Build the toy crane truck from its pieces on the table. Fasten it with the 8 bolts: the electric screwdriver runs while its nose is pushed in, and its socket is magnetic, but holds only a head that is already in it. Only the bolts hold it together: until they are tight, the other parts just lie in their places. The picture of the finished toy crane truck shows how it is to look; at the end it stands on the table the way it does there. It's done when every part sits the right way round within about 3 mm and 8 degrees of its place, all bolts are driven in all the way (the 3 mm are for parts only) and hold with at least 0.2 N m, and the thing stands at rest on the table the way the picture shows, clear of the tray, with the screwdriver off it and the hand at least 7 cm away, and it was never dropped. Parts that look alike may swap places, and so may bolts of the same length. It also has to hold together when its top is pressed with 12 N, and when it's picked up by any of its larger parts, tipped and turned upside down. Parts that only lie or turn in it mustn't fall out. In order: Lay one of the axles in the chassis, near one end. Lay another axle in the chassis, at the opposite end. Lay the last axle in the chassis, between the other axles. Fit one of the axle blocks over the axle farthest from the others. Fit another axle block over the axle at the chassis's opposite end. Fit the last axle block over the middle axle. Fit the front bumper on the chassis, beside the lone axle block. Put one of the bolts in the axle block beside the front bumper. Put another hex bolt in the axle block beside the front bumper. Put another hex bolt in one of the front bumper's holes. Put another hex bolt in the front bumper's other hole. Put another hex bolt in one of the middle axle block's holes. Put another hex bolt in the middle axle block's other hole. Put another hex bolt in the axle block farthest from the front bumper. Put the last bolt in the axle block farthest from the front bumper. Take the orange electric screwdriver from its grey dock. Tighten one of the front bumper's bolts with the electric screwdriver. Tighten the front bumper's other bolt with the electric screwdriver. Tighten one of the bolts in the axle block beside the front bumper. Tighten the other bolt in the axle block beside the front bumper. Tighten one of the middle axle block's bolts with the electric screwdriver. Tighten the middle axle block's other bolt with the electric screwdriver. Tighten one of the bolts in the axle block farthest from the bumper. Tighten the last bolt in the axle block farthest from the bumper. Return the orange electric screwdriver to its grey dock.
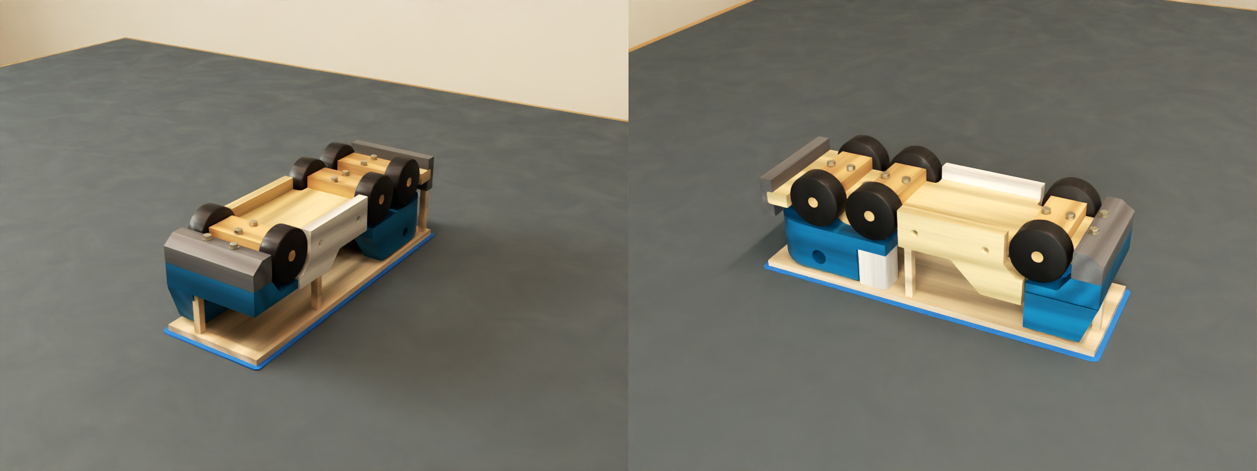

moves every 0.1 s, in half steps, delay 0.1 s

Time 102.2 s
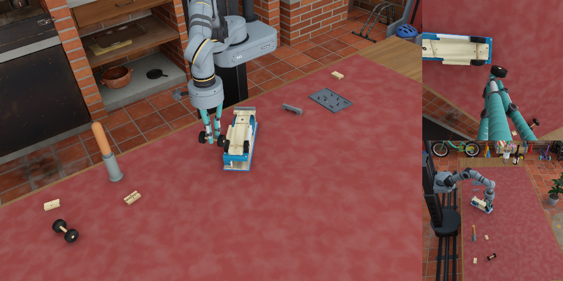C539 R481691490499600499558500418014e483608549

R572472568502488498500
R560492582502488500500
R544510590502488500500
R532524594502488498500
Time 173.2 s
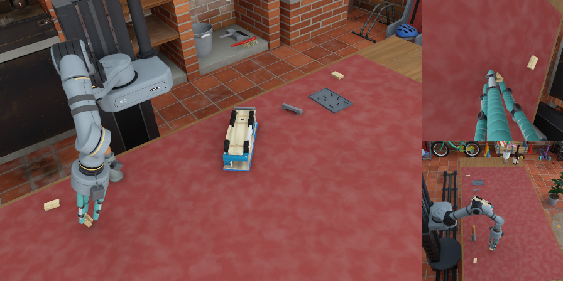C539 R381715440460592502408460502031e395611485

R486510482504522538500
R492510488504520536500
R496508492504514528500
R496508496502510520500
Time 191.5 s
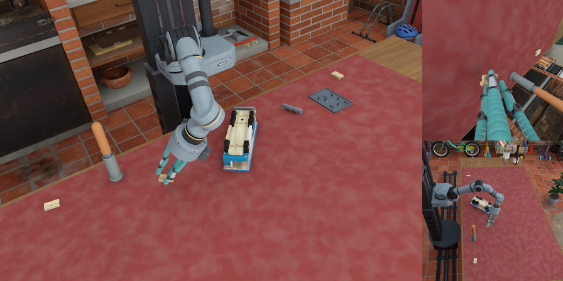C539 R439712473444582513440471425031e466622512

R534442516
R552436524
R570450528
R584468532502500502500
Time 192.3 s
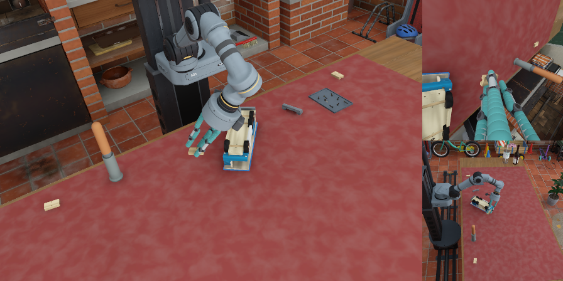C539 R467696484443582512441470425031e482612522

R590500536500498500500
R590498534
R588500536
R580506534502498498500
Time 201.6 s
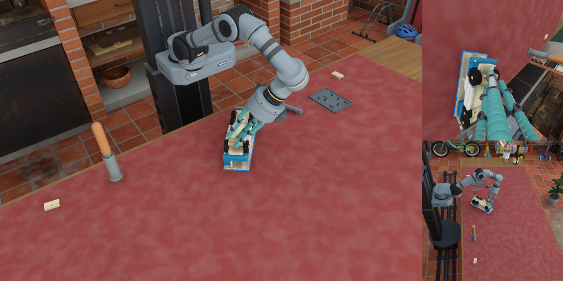C539 R497703497440579512443468425031e506619528

R500510500
R500508500
Re494508498
hold
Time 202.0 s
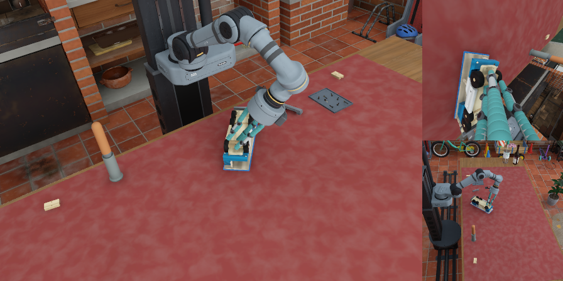C539 R497706497440579512443468424031e506620527

R498500498
hold
hold
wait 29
R500500500500500500515
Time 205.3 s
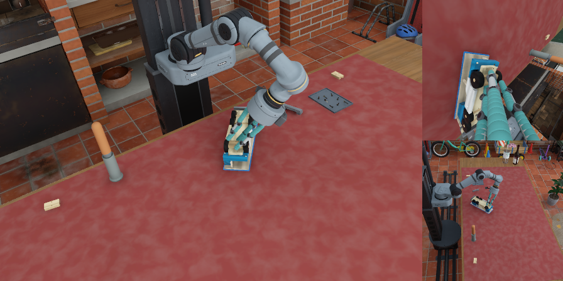C539 R497706497440579512443468424031e505621527

R500500500500500500506
hold
hold
hold
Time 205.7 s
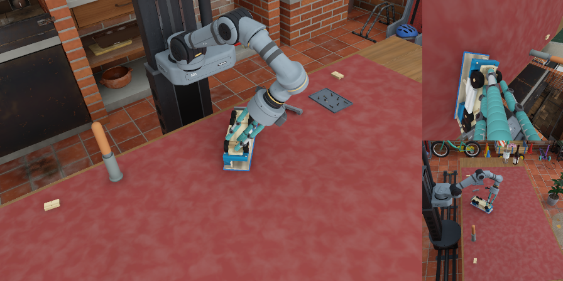C539 R497705497440579512443468424037e505621527

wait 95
R500498500
R500478502
R500454502
R500444500
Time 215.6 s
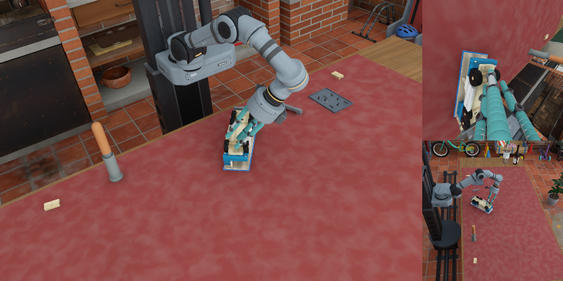C539 R497702497440579512443468424037e505620527

R500450500
R500468498
hold
hold
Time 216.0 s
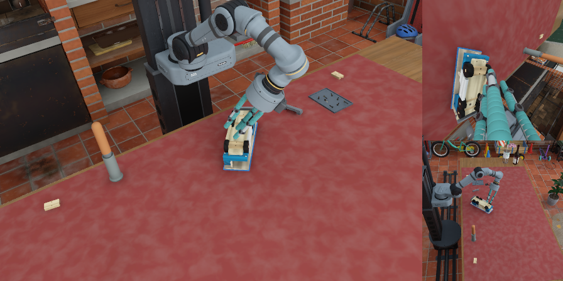C539 R497693497441580512442469425037e504615530

hold
hold
B500499500
B500492500
B500480500
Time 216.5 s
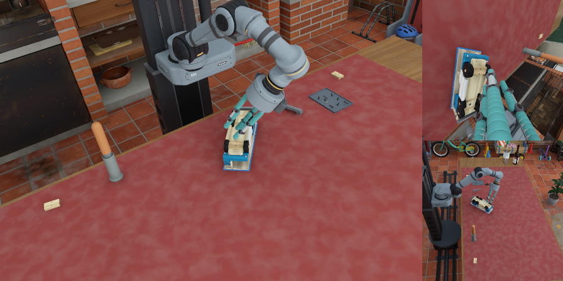C539 R496693497440579512443468424037e504615529

B500468499
R494500498 B500457499
B501448499
B501442499
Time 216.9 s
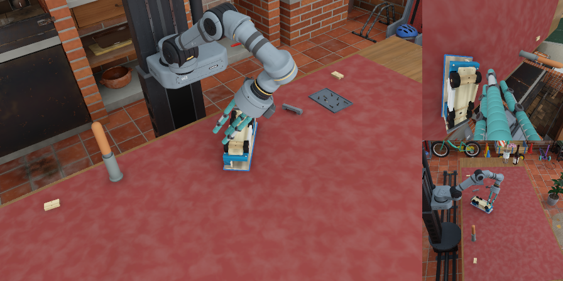C539 R485693491440579512443468425037e493615523

B500438499
B500437499
B501438499
B501441499
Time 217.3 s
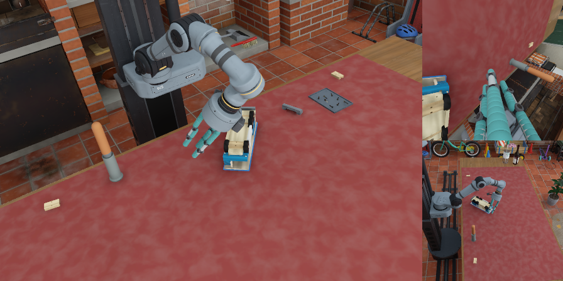C539 R461693478440579513442468425037e469615510

B500447499
B500455500
B501465500
B501476500
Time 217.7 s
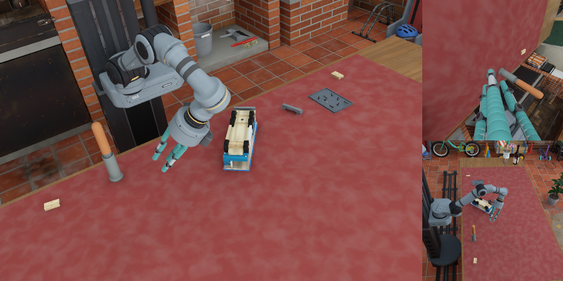C539 R439693466441579513442469425037e447615499

B500488499
hold
hold
hold
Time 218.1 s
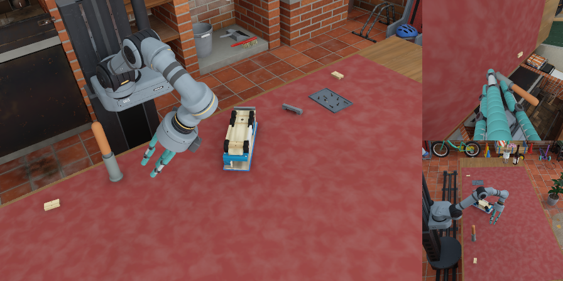C539 R433693463441579513442469425037e441615495

hold
hold
hold
hold
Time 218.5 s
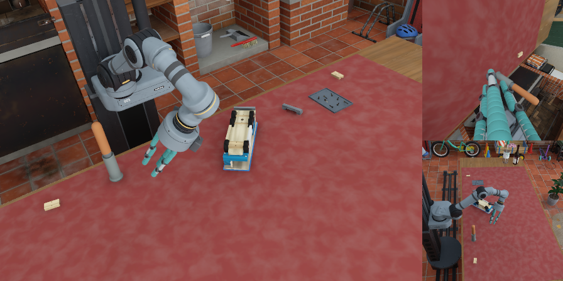C539 R434693463440579513442468425037e442615495

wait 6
R498500500
R480498500492514494500
R456496502480530488500
R428494503472548482500
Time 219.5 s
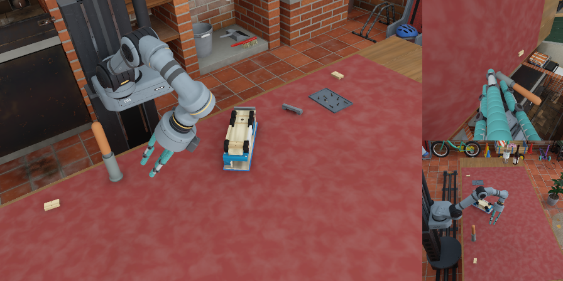C539 R431693463443581513436467431037e439613495

R410492505468562476500
R404490505470572474500
R402488505474574474505
R404492505480576474500
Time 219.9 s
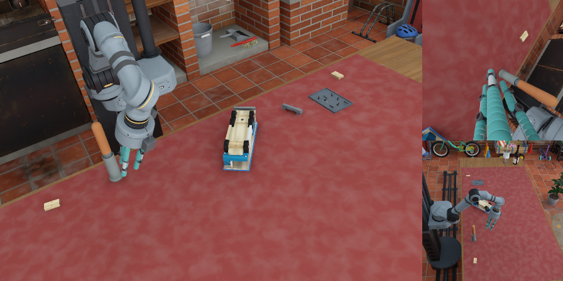C539 R412691464465592515408469477037e415601499

R404500505484578474500
R404508505490578476496
R404514507494578476500
R406520509500578478500
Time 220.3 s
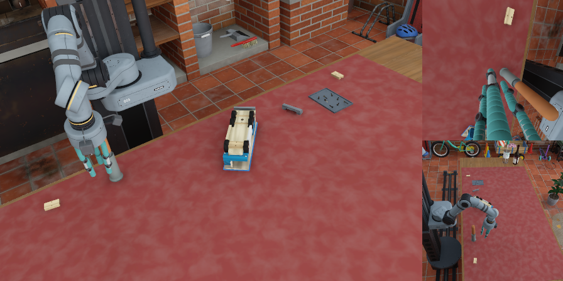C539 R391692465493598517408487537039e389594504

R408524511506578478500
R410530509510576478500
R410536509514574480500
R412544511518570480505
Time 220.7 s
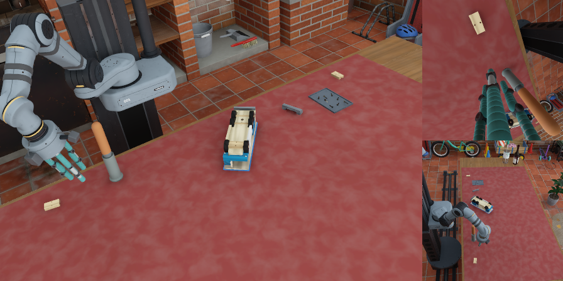C539 R370698467520596518443496582039e367596504

R412548515522568480500
R412548517526566482500
R414544517528562482500
R430536515526550486506
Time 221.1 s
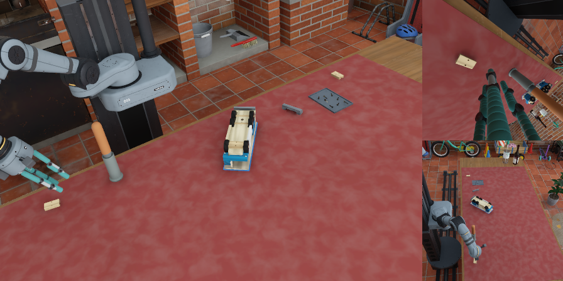C539 R351708471544588519490484598039e344608499

R448528511520538490505
R474516506512520496496
R490506502504506500500
hold
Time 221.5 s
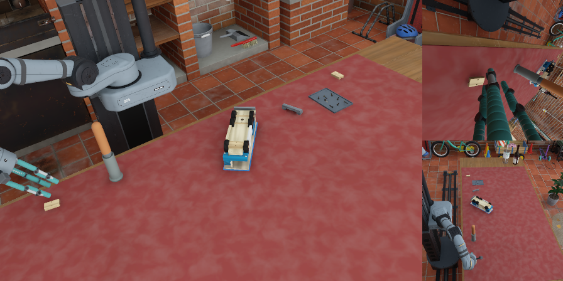C539 R341713473555581518512471595042e330620499

hold
hold
hold
hold
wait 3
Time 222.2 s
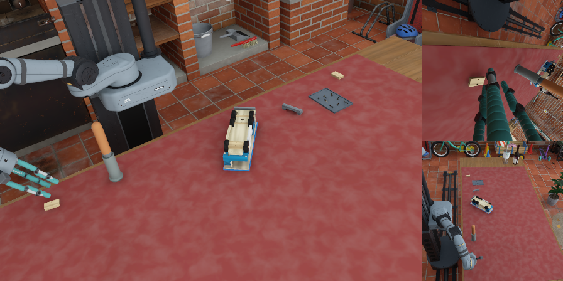C539 R341713473554582518512471595042e330620499

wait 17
R500506494
R500516478
R500524466
R500526466
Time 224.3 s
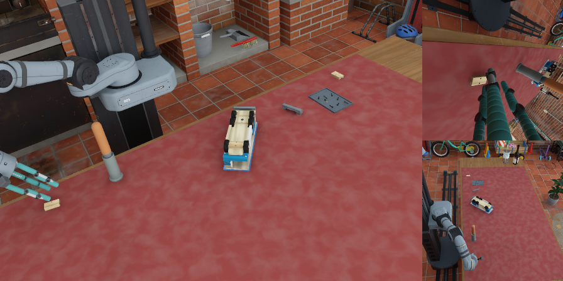C539 R341716469554582519511471595042e330623497

R500524474498500498500
R500522488
R498520498
R500514498
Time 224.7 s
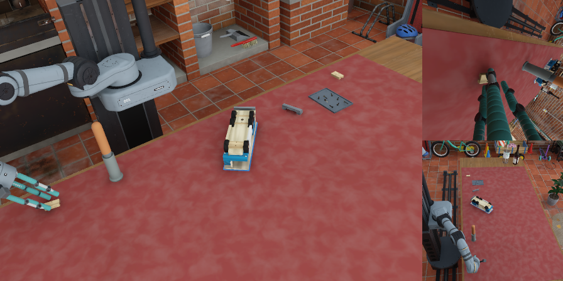C539 R341721465555581519511471595042e329630493

R500510498
hold
R498504500500500502482
hold
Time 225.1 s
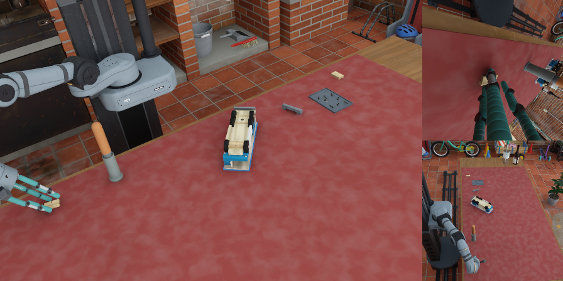C539 R341722465555581518511471595042e329632493

hold
hold
hold
hold
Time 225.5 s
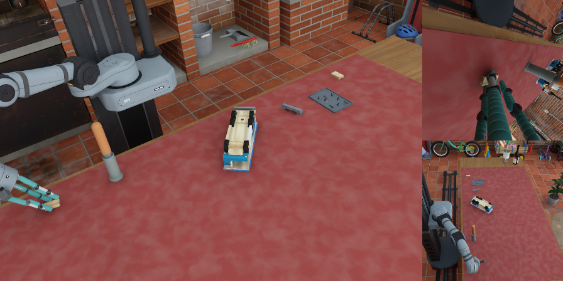C539 R341723465555582518511471595032e329632493

hold
R500500500500500500490
hold
hold
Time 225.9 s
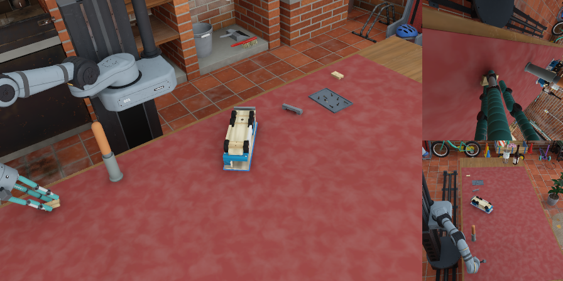C539 R341723465555582518511471595031e329632493

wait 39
R502498500
R508482500498498500500
R518462500496494502500
R546454502492486504500
